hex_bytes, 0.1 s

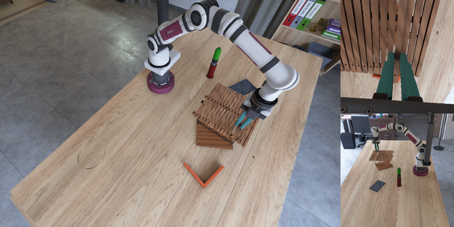R 278 528 255, -5 100 -6, 80 0 -60, 10. Camera 725, 0 87 50, 100 0 0

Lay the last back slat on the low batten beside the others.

8077FC81C800800800EAF
